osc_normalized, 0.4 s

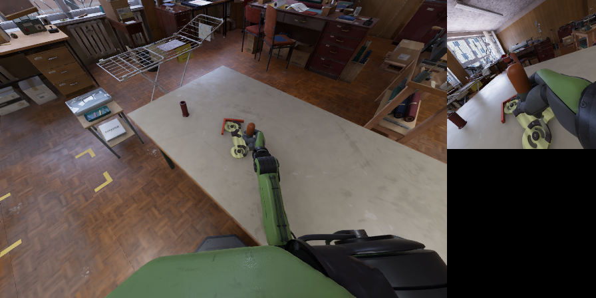R 580 -146 909, 69 54 -49, 66 -74 11, 1, tips 15 46 122, 24 64 124, 6 60 123, -10 44 56. Base. Head -5 54. Camera 121 -6 1447, 59 -5 -81, -9 -100 0

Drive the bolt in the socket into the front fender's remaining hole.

[0.000, 0.000, 0.000, 0.000, 0.000, 0.000, 1.00, 0.000, 0.000, 0.000, -0.001, -0.006, 0.000, 0.000, 0.000, 0.000, 0.000, 0.000, 0.000, 0.000, 0.000, 0.000, 0.000, 0.000]
